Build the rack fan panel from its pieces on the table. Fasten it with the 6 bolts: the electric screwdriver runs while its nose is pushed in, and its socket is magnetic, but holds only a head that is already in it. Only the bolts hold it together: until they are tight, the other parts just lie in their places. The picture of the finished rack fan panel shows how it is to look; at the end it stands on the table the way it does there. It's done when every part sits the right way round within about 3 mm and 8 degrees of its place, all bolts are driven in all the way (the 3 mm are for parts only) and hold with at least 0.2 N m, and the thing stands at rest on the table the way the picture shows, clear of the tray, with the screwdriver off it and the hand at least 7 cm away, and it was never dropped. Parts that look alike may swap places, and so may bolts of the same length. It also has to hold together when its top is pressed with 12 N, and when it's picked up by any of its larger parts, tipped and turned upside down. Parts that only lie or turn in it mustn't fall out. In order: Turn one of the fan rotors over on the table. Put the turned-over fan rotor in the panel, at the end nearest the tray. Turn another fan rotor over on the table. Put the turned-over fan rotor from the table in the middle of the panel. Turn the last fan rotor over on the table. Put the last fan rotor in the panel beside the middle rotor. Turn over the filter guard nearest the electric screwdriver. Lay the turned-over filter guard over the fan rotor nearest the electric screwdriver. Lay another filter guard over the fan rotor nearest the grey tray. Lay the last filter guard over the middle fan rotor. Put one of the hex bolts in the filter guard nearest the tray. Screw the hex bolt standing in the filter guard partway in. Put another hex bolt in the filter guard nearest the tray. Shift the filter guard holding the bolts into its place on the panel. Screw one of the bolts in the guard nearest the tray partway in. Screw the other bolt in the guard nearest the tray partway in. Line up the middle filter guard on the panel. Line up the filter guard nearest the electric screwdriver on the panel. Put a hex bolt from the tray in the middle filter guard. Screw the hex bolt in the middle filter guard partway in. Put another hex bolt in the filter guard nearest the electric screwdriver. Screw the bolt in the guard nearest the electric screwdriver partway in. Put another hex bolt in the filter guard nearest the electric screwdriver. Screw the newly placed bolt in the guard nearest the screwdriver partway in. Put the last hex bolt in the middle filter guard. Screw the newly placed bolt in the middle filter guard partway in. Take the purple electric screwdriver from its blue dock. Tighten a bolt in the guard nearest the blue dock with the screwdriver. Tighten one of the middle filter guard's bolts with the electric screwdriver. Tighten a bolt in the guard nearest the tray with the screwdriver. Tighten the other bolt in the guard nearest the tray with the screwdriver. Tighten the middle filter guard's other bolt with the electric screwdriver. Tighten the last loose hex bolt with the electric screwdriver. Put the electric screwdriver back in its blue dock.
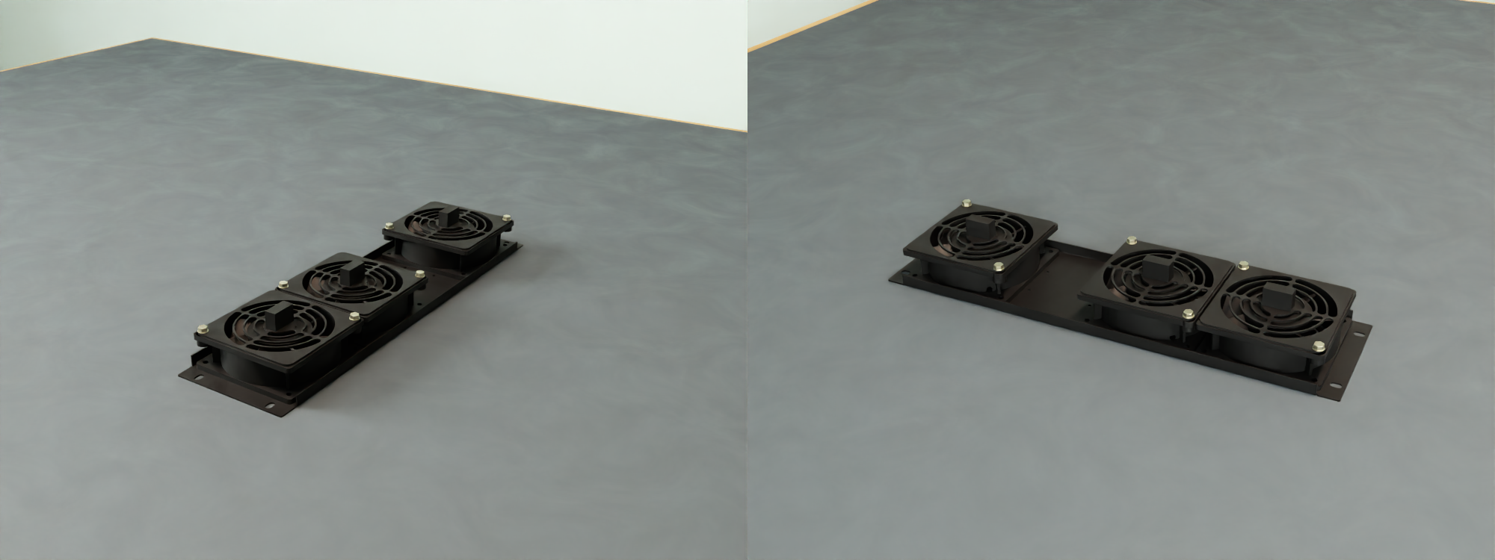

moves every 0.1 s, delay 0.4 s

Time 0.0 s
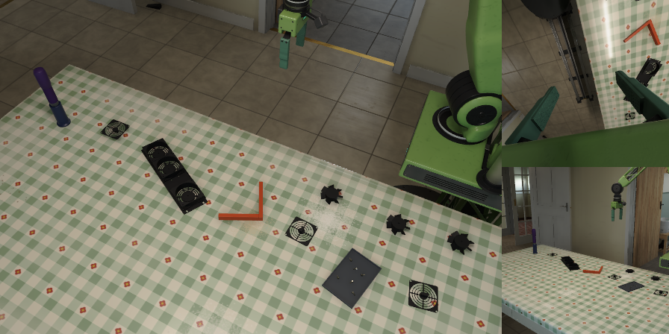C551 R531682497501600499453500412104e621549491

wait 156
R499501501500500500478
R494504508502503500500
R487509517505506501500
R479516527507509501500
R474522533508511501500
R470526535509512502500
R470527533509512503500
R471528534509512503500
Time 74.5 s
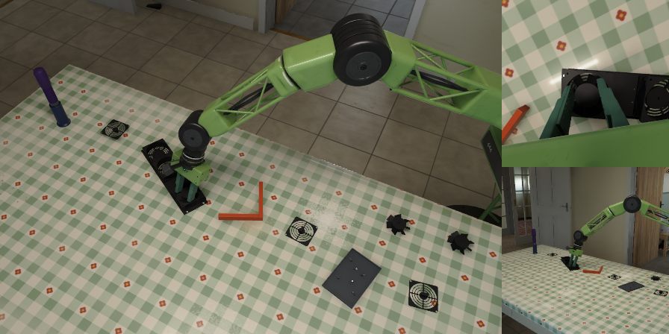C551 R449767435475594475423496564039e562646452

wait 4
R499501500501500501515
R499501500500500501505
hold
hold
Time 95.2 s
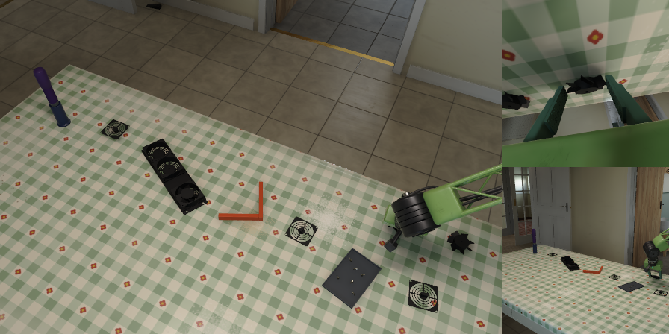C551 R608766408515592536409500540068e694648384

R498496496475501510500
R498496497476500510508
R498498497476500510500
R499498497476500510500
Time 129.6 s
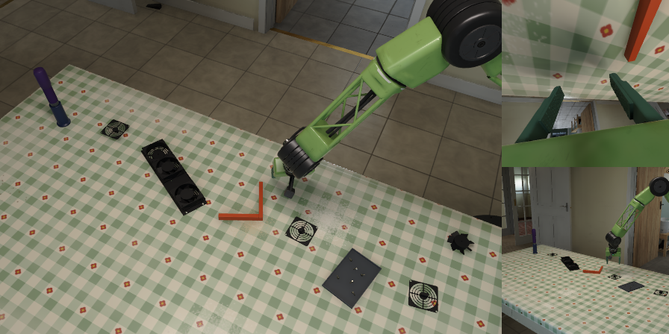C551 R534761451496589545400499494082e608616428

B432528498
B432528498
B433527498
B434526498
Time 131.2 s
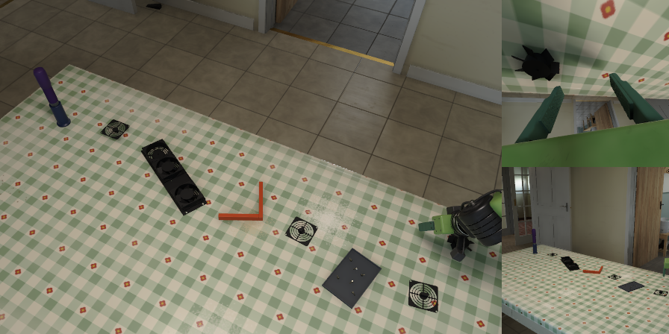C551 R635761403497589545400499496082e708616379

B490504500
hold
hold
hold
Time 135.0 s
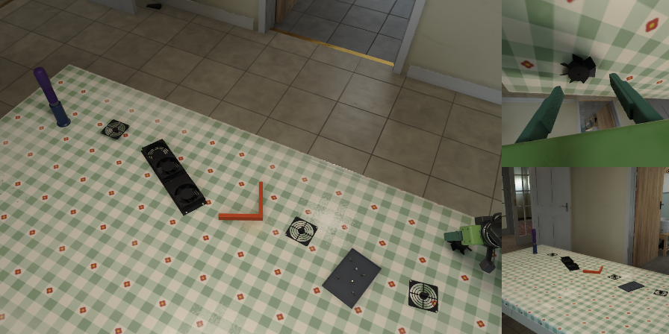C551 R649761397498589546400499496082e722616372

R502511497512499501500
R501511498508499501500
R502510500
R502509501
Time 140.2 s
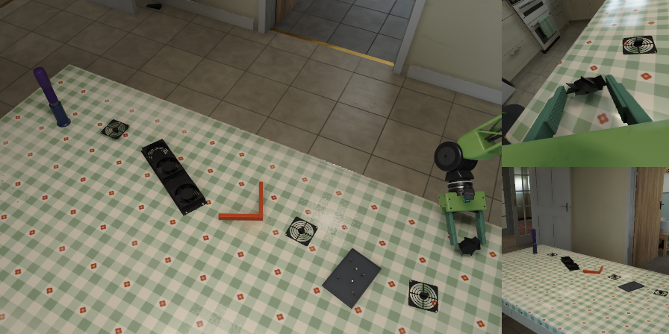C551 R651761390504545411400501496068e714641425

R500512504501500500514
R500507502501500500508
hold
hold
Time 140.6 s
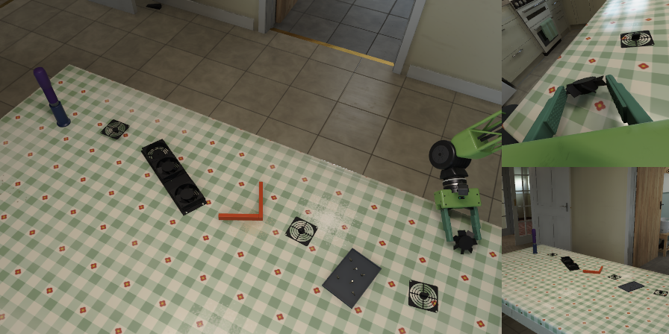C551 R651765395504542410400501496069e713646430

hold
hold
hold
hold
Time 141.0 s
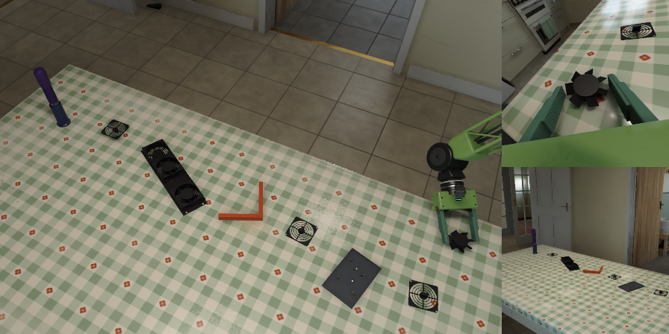C551 R651768396504543410400501496078e712649430

hold
hold
hold
hold
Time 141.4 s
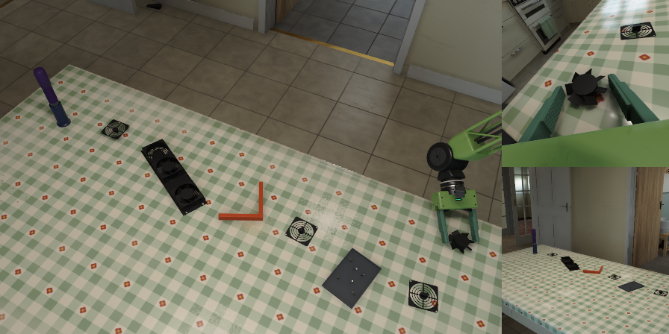C551 R651768396504543410400501496077e712649431

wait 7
R500499500
R500493501
R500485503501500499500
R499480502507504497500
R498480499515508496500
R499483496521512495500
R499489497524516494470
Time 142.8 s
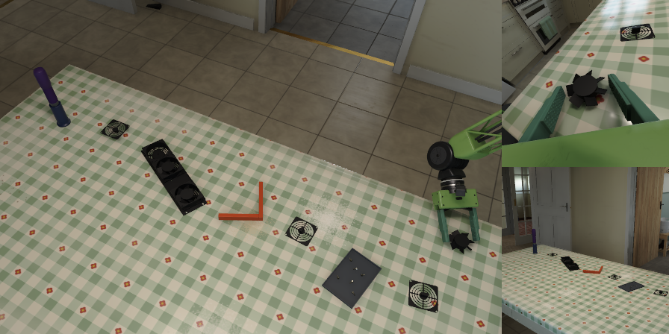C551 R651766397504543410400502496077e712648430

R499495497526518494500
R499500498526518496500
R499504498522517498500
R499506499518515499500
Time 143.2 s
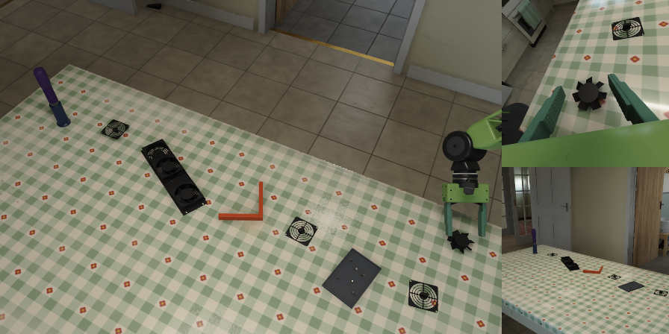C551 R650759396496563422401508511077e719632425

R499506499513511500500
R499505499509507500500
R499504500505504500500
hold
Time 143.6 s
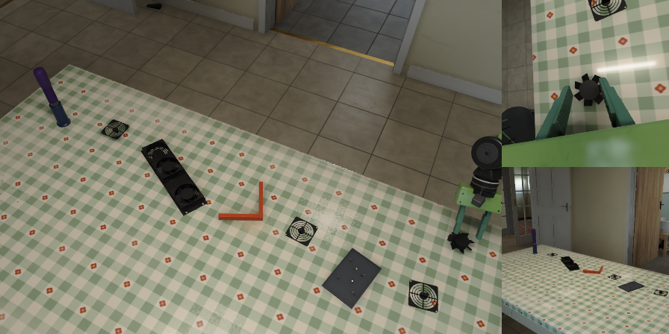C551 R650759394484585450408506539047e726615412

hold
hold
hold
hold
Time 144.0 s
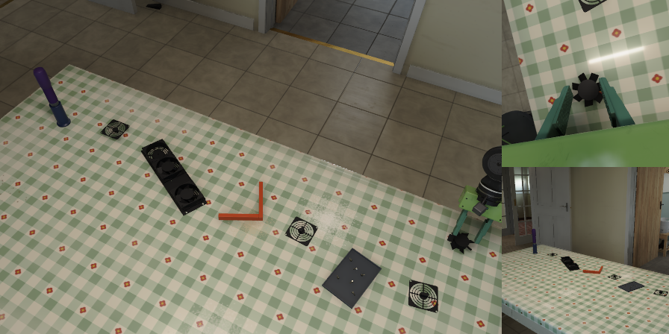C551 R649761394480590461412501548047e728612406

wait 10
R499506498500501500500
R498512497
R499514497500501500500
R500511499
R500508500
R500508501
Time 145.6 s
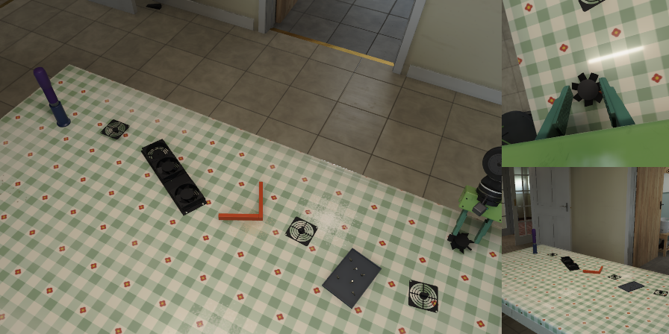C551 R649762394480590462412501548047e727612405

R500505500
R500502500
hold
R500500500500500500460
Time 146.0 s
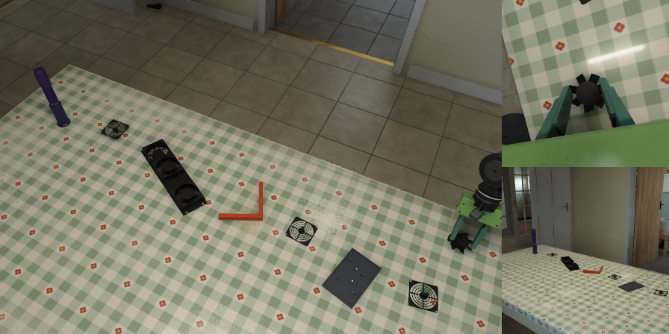C551 R649767393479590462413501549047e725615405

R500500500500500500460
R500500500500500500460
R500500500500500500490
R500500500500500500490
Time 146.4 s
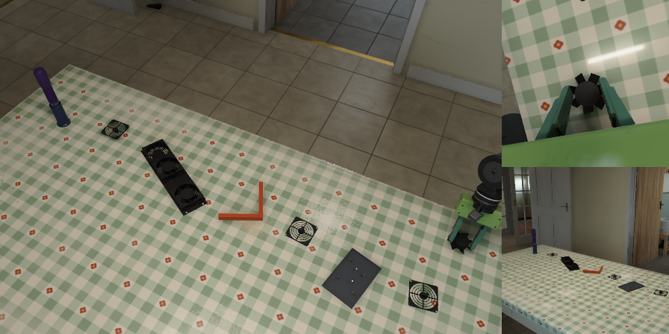C551 R649768393479590462413501549047e724616406

R500500500500500500490
hold
hold
hold
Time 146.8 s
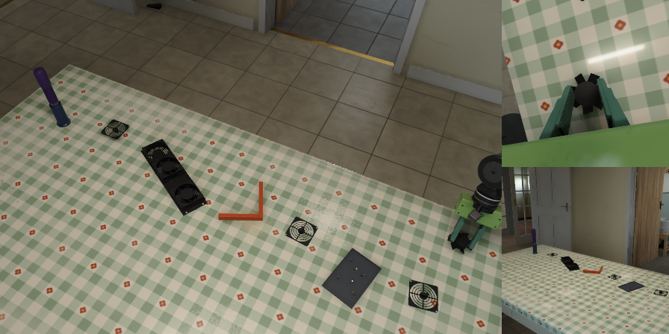C551 R649768393479590462413501549040e724616406

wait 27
R500495500
R500485500500501500500
R502475500500506500500
R506470500501514500500
R508473500501517500500
R507481500500515500500
R503490500500509500500
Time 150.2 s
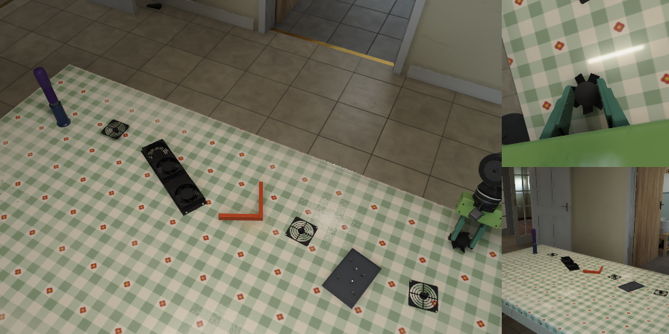C551 R649766393479590462413501549040e725614405

R501496499500504500500
hold
hold
hold
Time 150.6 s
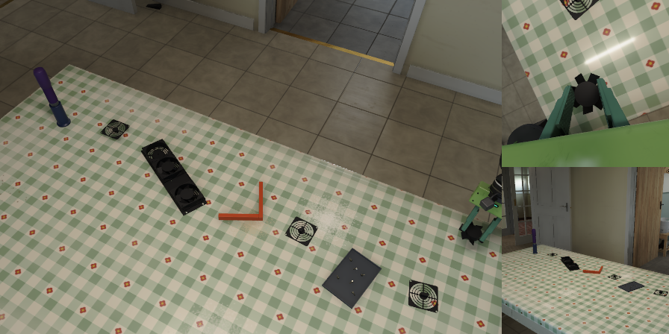C551 R651755393472590467424500565040e733604402

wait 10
B502499500
B506497501
B512496501
B516494501
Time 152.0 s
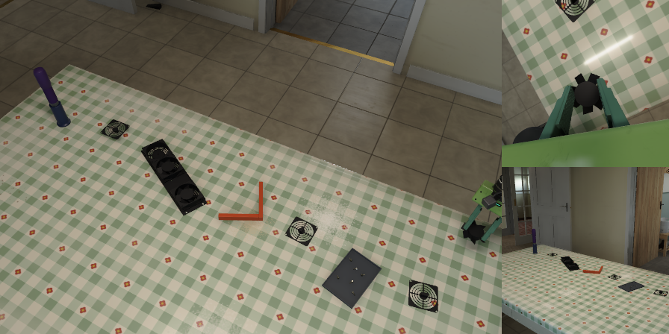C551 R651754393470590469428500569040e734603402

R500501500 B520492502
B524491502
B528489503
B532487503
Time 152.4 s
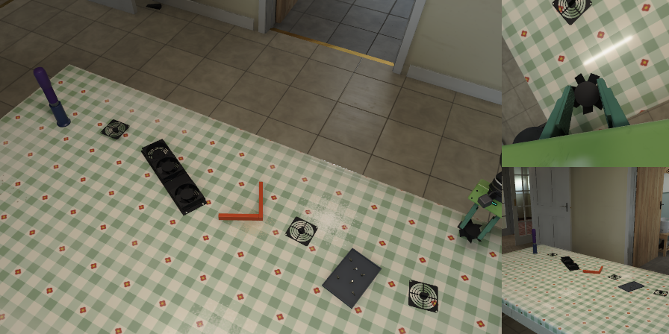C551 R648754394470590469428500569040e732603403

B536486503
B540484503
B543482504
B547481504
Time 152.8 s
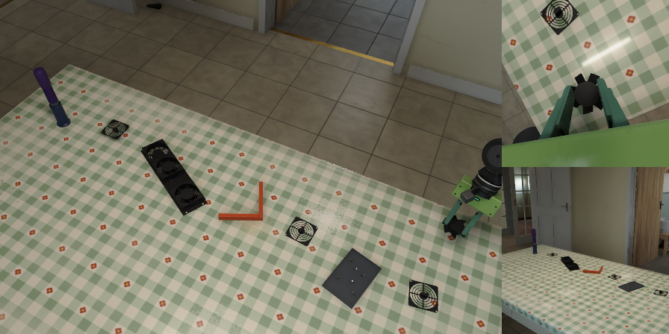C551 R638754398471590469427500569040e722603407

B550480505
B553478505
B555477505
B558476505
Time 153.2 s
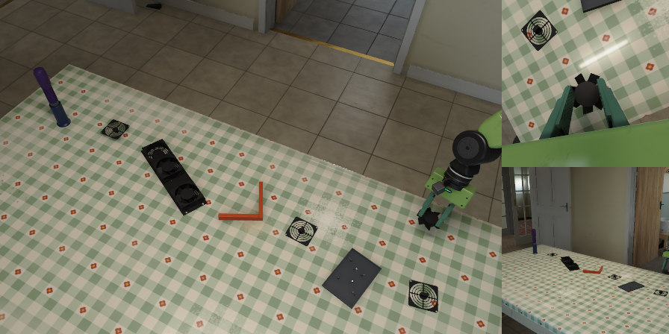C551 R621754405471590468426500568040e706603414

B560475505
B562473506
B564472506
B566471506
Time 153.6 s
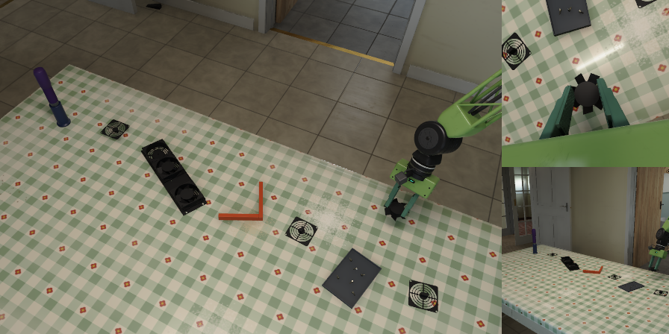C551 R599754413471590468425500567040e684603423

B567470506
B568470506
B568469506
B568468506
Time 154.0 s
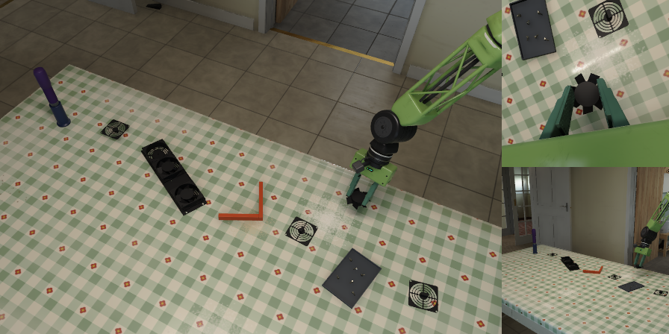C551 R573754423472590467424500565040e658603434

B569468506
B569468507
B569467507
B568467506
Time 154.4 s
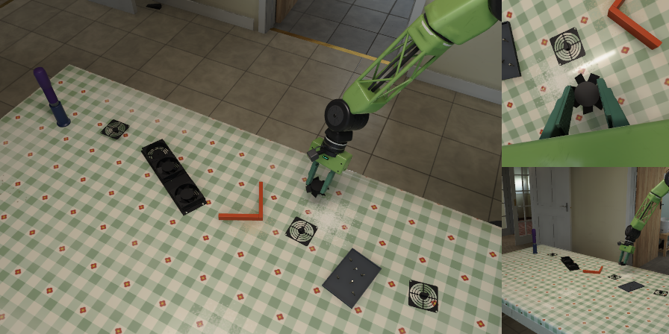C551 R544754433473590467423500564040e630603446

B567467506
B565467506
B564468506
B563469506
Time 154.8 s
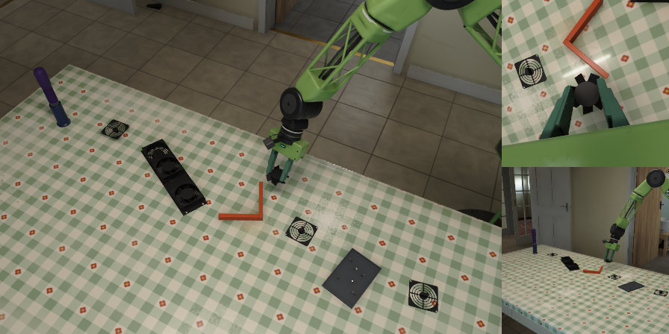C551 R515754444473590466422500562040e600603459

B560469506
B558469505
B556471505
B553472505
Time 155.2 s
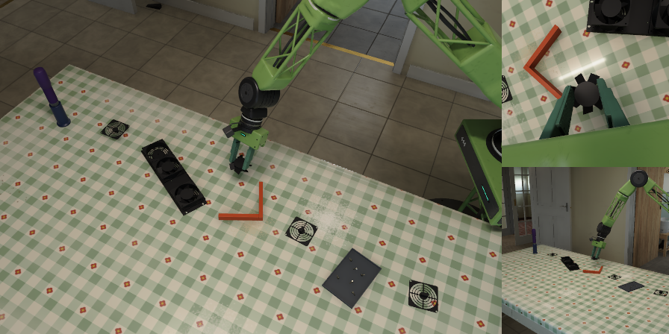C551 R491754454474590466421500561040e572603471

B550473505
B548474505
B545476504
B541478504
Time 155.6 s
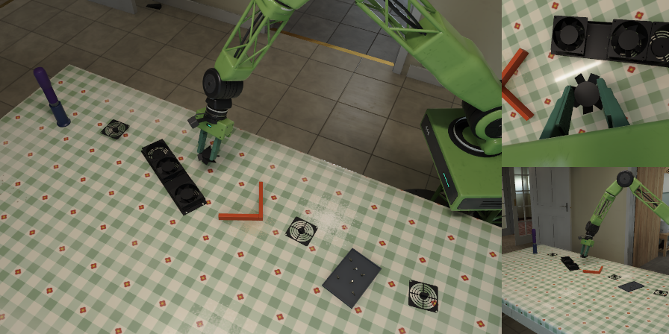C551 R466754463474590465420500560040e547603482

B537479503
B534481503
B530483503
B526485503
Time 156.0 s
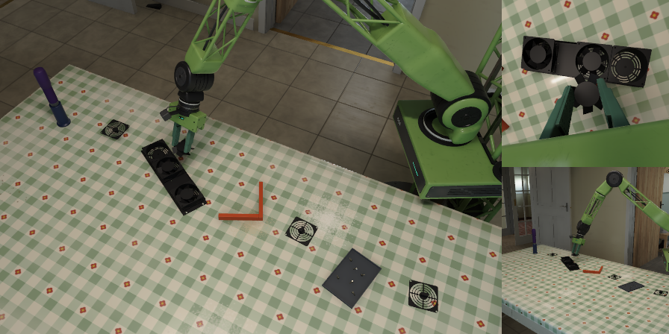C551 R443754472475590465419500559040e526603491

B522488502
B519490502
B515491502
B510493501
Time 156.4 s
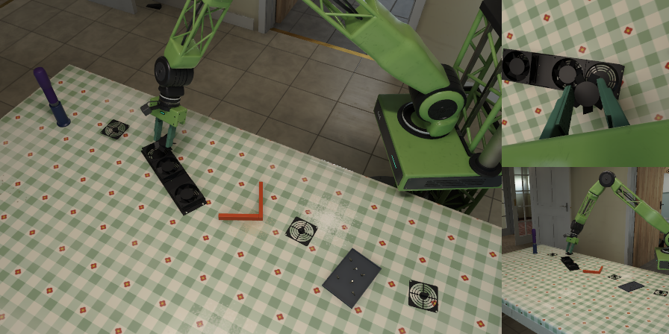C551 R430754476475590465419500558040e511603497

B506497500
hold
hold
hold
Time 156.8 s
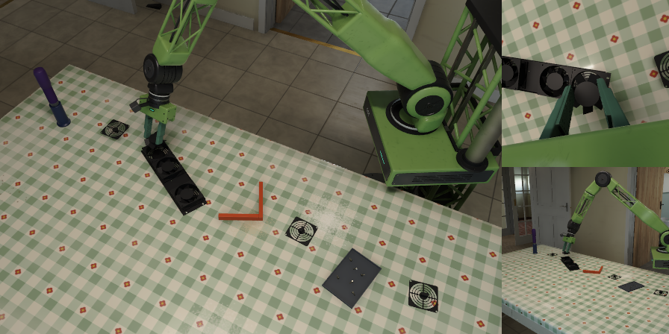C551 R421754480476590465418500557040e502603501

hold
R500500500
hold
hold
